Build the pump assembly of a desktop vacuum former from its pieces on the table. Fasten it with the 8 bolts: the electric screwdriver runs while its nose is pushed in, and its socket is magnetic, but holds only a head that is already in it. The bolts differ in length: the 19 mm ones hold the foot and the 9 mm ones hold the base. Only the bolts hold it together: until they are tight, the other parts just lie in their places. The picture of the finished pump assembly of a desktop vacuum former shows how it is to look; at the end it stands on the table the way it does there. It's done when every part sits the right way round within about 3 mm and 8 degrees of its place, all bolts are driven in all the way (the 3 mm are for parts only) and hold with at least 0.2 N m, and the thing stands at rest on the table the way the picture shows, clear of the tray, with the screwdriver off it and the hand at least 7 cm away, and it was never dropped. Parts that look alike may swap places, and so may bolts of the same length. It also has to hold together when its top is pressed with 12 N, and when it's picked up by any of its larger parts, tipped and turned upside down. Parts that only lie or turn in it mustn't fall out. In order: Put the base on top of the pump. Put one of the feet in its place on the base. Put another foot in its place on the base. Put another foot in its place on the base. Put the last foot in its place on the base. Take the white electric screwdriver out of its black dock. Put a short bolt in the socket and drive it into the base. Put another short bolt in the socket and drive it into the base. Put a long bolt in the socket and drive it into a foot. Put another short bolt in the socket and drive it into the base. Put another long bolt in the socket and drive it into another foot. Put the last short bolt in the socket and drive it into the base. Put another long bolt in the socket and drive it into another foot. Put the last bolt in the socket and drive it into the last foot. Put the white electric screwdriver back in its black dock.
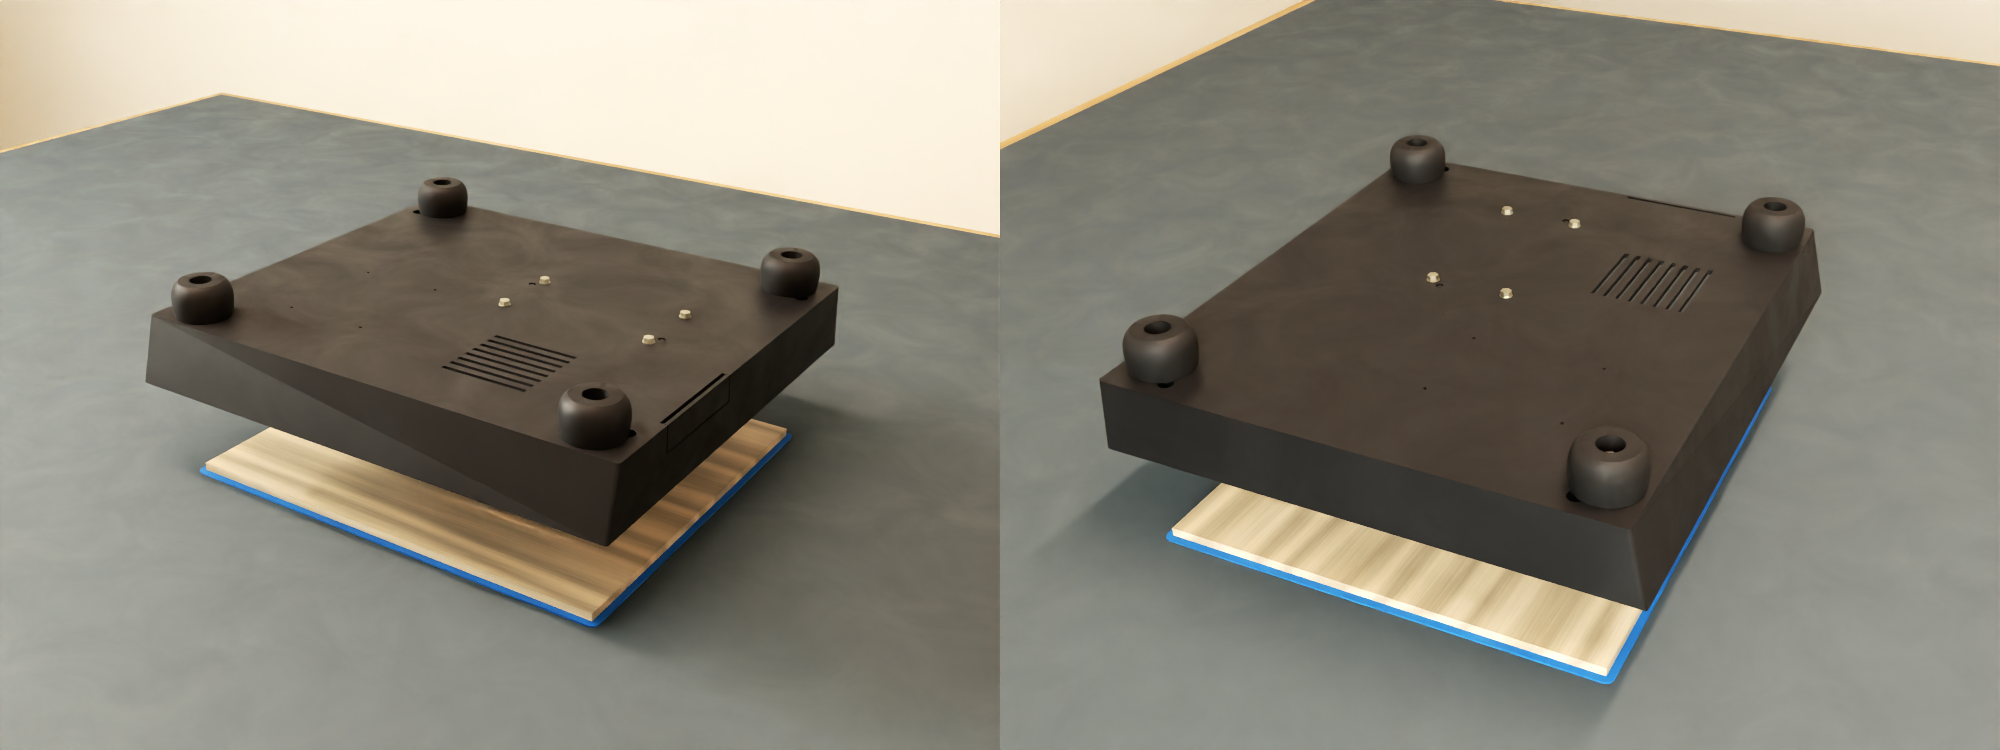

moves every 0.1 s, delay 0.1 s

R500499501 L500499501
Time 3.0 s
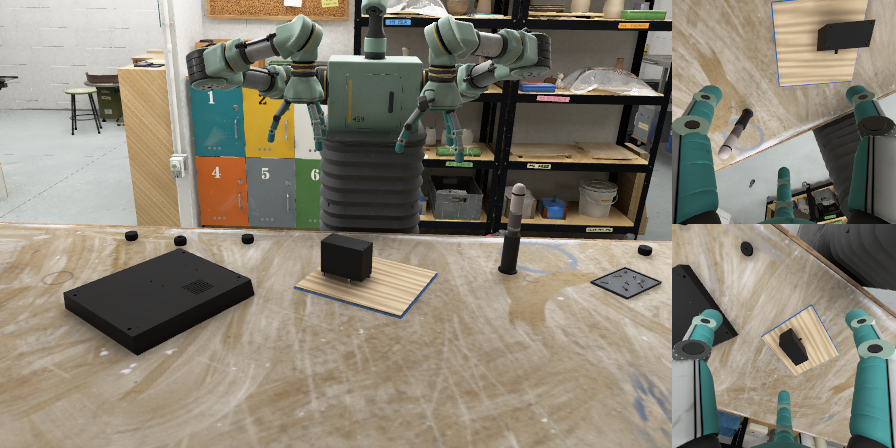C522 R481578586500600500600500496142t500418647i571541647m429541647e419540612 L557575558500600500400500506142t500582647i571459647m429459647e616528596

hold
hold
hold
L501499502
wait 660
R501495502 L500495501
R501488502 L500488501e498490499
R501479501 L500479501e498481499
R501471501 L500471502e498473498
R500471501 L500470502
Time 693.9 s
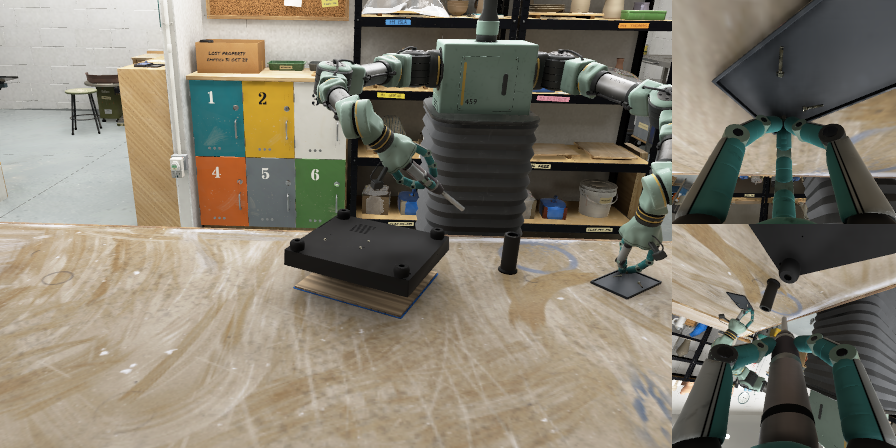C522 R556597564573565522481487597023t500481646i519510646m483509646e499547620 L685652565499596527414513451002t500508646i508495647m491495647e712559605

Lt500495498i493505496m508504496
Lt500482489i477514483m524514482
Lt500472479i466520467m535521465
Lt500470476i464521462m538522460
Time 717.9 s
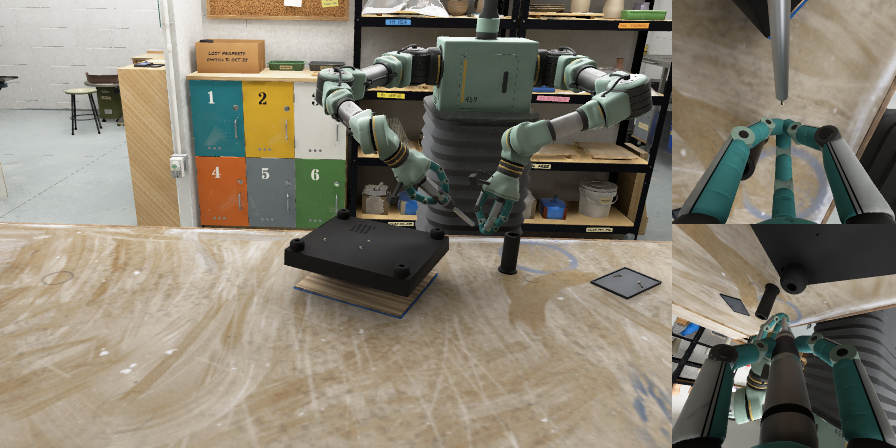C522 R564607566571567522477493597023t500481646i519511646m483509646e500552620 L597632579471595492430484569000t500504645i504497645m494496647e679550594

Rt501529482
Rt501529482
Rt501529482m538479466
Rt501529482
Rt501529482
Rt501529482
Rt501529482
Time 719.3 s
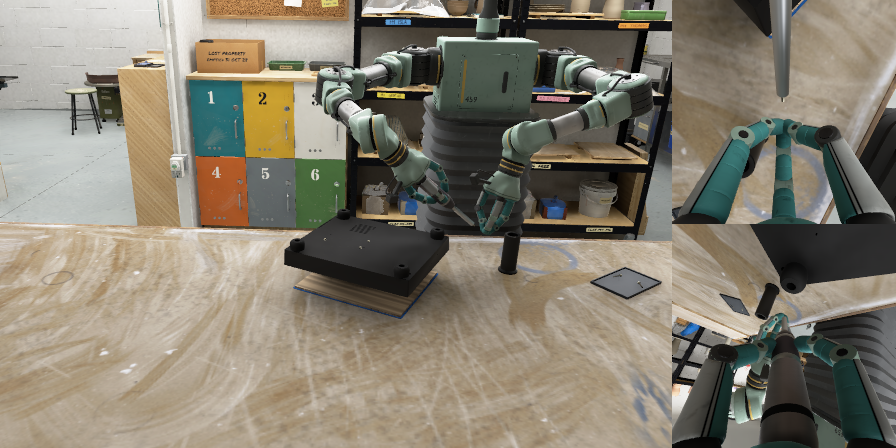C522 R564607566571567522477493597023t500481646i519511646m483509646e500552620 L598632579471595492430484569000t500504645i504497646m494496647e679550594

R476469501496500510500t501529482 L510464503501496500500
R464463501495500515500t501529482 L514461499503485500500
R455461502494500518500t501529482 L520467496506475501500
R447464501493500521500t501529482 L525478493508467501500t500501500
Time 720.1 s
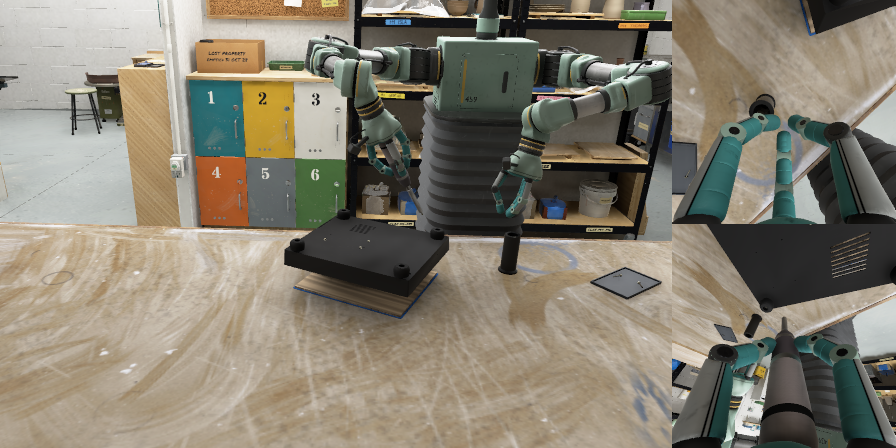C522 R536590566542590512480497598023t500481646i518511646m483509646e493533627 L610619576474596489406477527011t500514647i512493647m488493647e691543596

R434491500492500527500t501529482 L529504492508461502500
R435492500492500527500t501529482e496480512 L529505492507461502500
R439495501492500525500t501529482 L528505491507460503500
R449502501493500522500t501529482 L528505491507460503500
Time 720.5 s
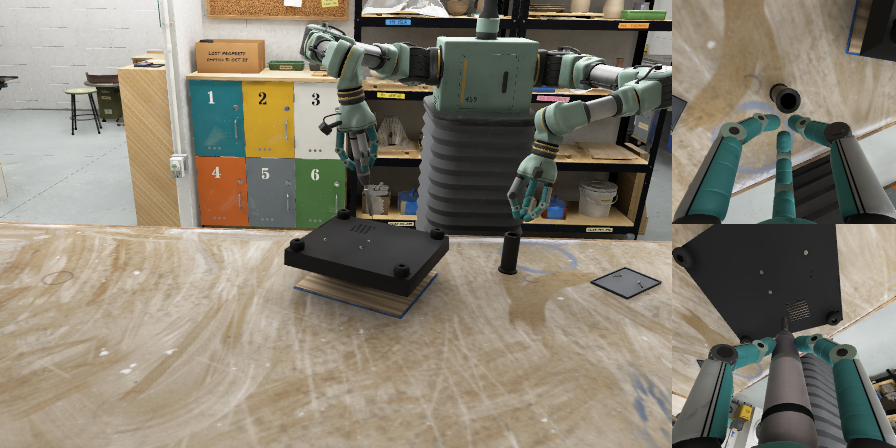C522 R517588565519598505480499598023t500481646i518511646m483509646e490526633 L617620573476596488404475489011t500514647i512493647m488493647e697546598

R462508502495500516500t501529482 L529506491507460503500
R478512501497499510500t501529482 L529506491506460503500
R490511501t501529482 L529506492506460504500
R497507501t501529482 L529506492506460504500
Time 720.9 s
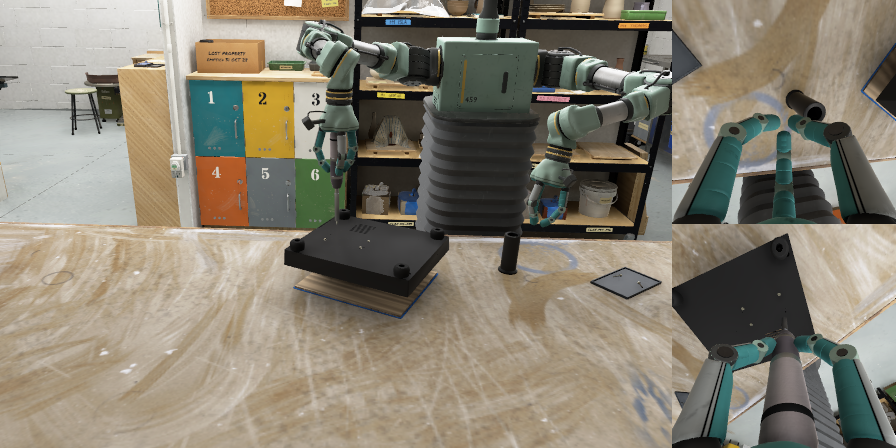C522 R502590565499600499480501598023t500481646i518511646m483509646e488524636 L626622569479597485419474447011t500514647i512493647m488493647e703549600

Rt501529482 L529505492506461504500
Rt501529482 L529505491505460504500
Rt501529482 L528505492505460504500
Rt501529482 L528506491505460504500
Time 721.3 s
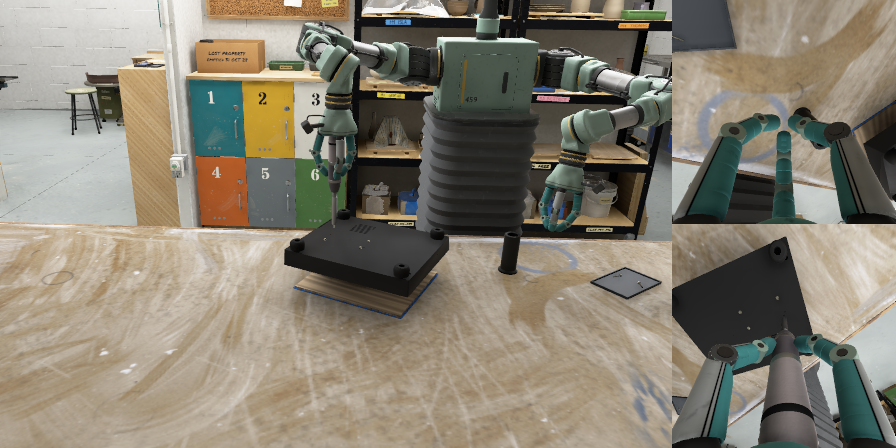C522 R501593565497600498480501598023t500481646i518511646m483509646e488525636 L636624566482597483455477414012t500514647i512493647m488493647e709553603

Rt501529482 L529506491505460505500
Rt501529482 L529505490504460505500e513509509
Rt501529482 L529506491504460505500
Rt501529482 L529505492503461505500
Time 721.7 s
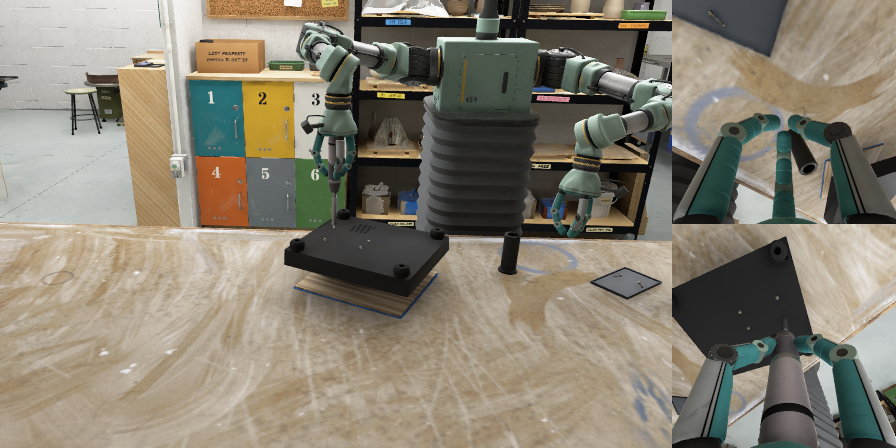C522 R501593565498600498480501598023t500481646i518511646m483509646e488525636 L645627562485597481498481402012t500514647i512493647m488493647e714557606

Rt501529482 L528506492503461505500
Rt501529482 L529505492503460506500
Rt501529482 L528505491503460506500
Rt501529482 L529506492502460506500
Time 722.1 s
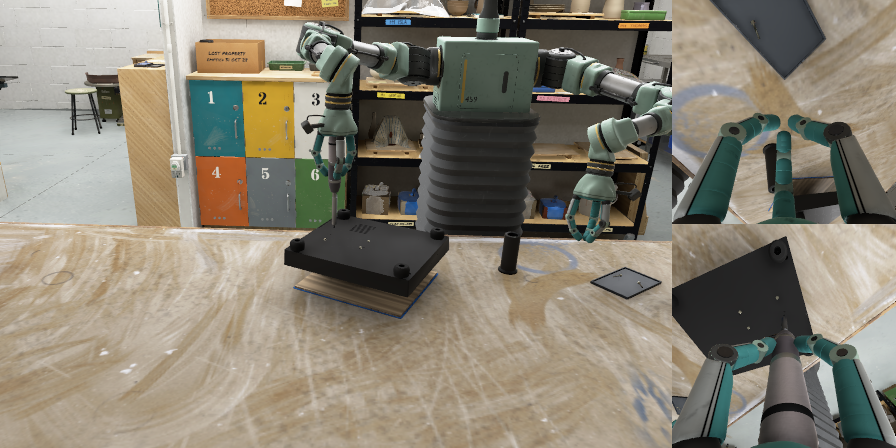C522 R501593565498600498480501598023t500481646i518511646m483509646e488525636 L653629559488597479535485408012t500514647i512493647m488493647e719560610

Rt501529482 L528506492502460506500
Rt501529482 L529505491502460506500
Rt501529482 L529505491502460507500
Rt501529482 L529505491501460507500
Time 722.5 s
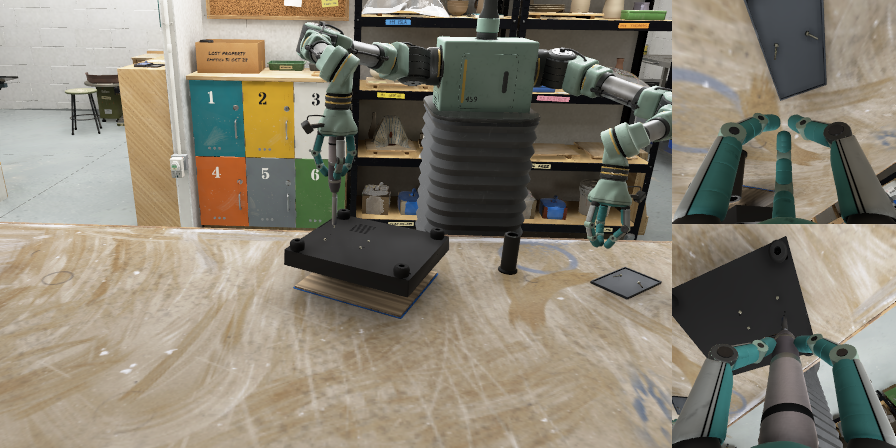C522 R501593565498600498480501598023t500481646i518511646m483509646e488525636 L662631556491597478572491432012t500514647i512493647m488493647e722563613

Rt501529482 L529506492501460507500
Rt501529482 L529505492501460507500
Rt501529482 L528505492500461507500
Rt501529482 L528505491500461507500
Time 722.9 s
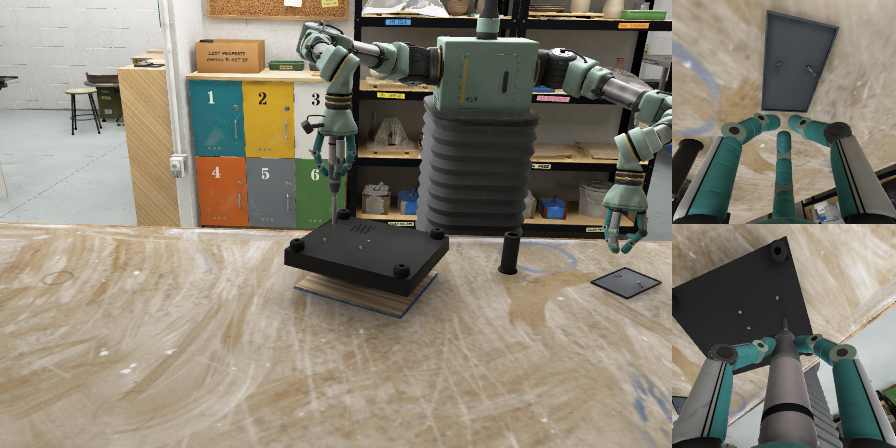C522 R501593565498600498480501598023t500481646i518511646m483509646e488525636 L671633553494597476595498469012t500514647i512493647m488493647e725567616

Rt501529482 L528506491500461508500e504508506
Rt501529482 L528506491500461508500
Rt501529482 L527507491499462508500
Rt501529482 L524513492499467507500
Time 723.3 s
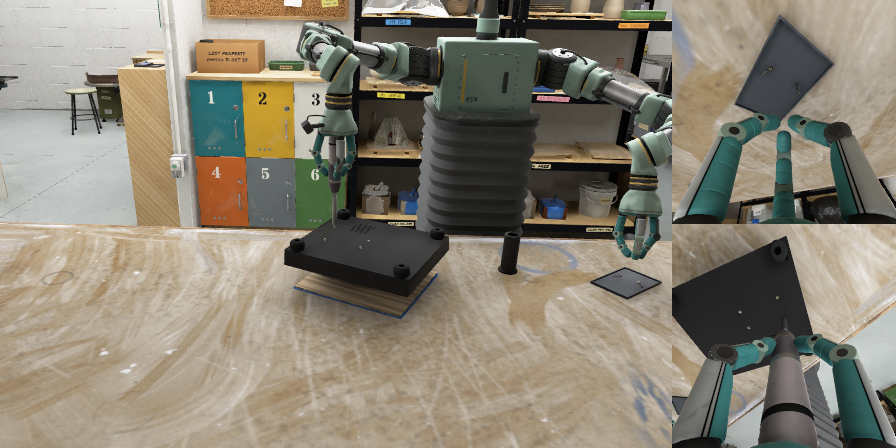C522 R501593565498600498480501598023t500481646i518511646m483509646e488525636 L681635550497597474598508517012t500514647i512493647m488493647e727570619

Rt501529482m539481466 L519518495499474505500
Rt501529482 L512519497499484503500
Rt501529482 L506516500
Rt501529482 L502510500
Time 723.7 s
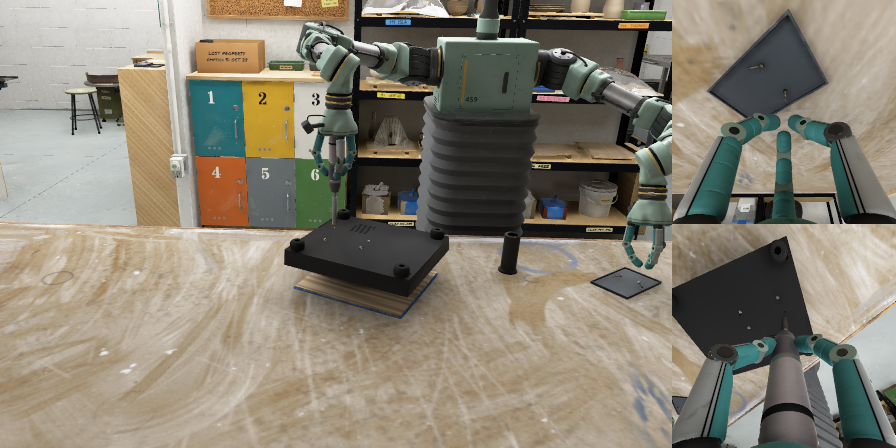C522 R501593565497600498480501598023t500481646i518511646m483509646e488525636 L686641548499596473590513543012t500514647i512493647m488493647e727574621

Rt501529482 L501504501
Rt501529482
Rt501529482
Rt501529482
Rt501529482
Rt501529482
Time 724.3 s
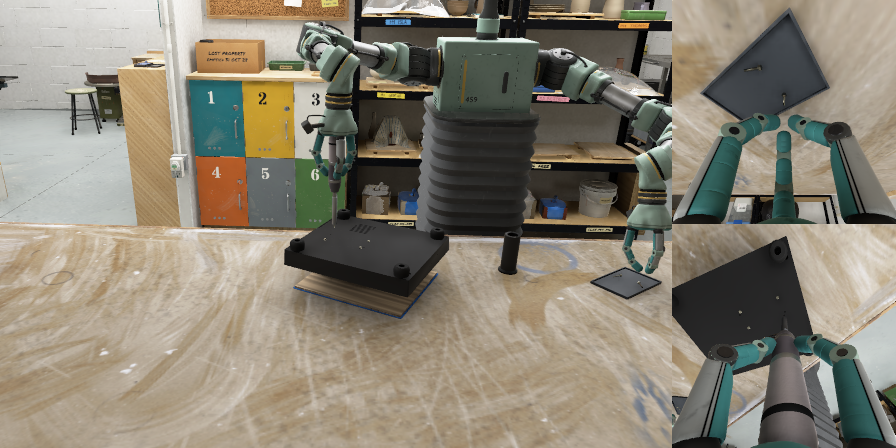C522 R501593565497600498480501598023t500481646i518511646m483509646e488525636 L687643548499596473589513544012t500514647i512493647m488493647e727575621

Rt501529482
Rt501529482
Rt501529482
Rt501529482
Rt501529482
Rt501529482
Rt501529482
Rt501529482
Rt501529482
Rt501529482
Rt501529482
Rt501529482
Rt501529482
Rt501529482
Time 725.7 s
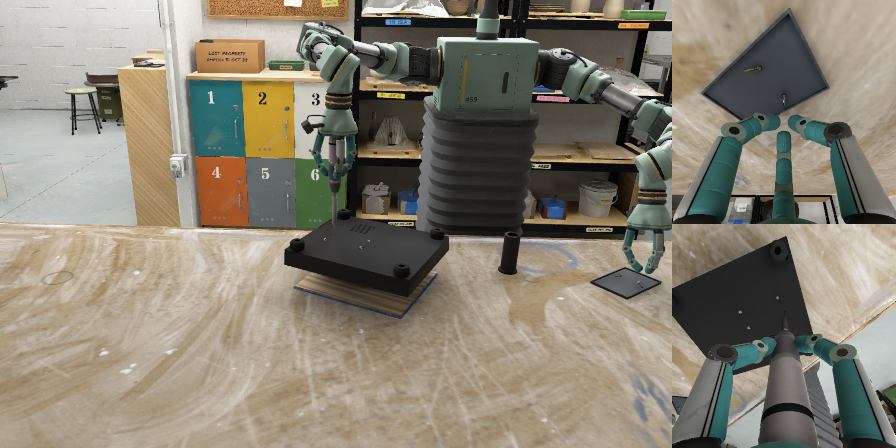C522 R501593565497600498480501598023t500481646i518511646m483509646e488525636 L687643548499596473589513544012t500514647i512493647m488493647e727575621

Rt501529482
Rt501529482
Rt501529482
Rt501529482
Rt501529482
Rt501529482
Rt501529482
Rt501529482m540481466
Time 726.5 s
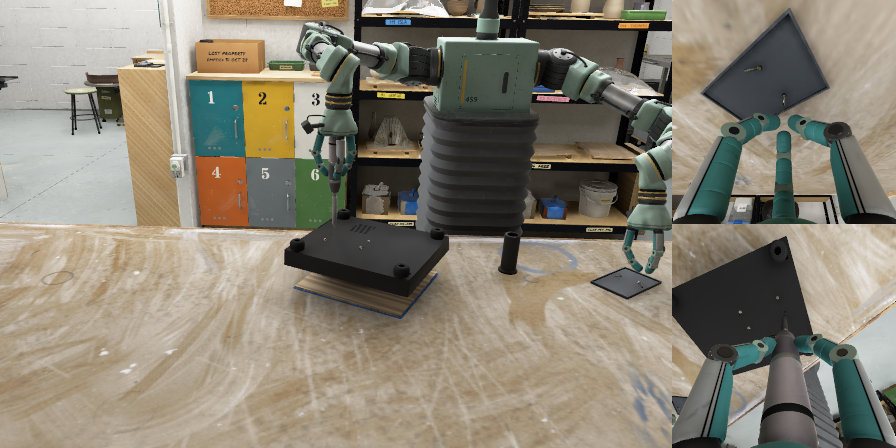C522 R501593565497600498480501598023t500481646i518511646m483509646e488525636 L687643548499596473589513544012t500514647i512493647m488493647e727575621

Rt501529482
hold
hold
hold
hold
hold
Ri462480466
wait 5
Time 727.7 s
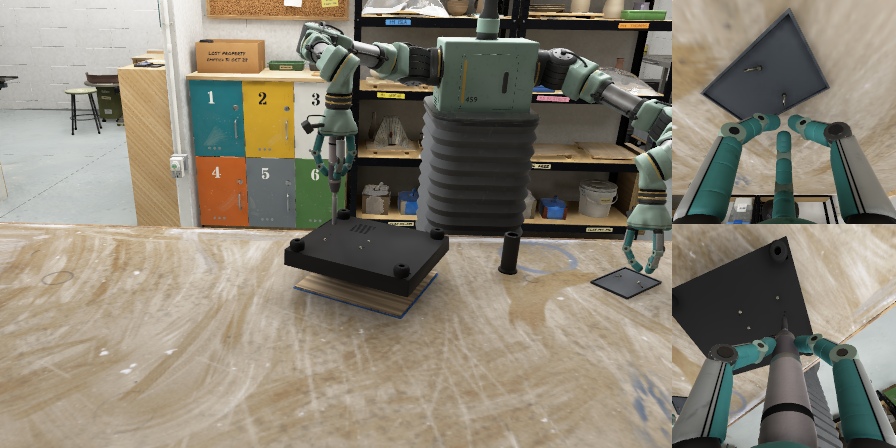C522 R501593565497600498480501598023t500481646i519511646m483509646e488525636 L687643548499596473589513544012t500514647i512493647m488493647e727575621

hold
hold
hold
hold
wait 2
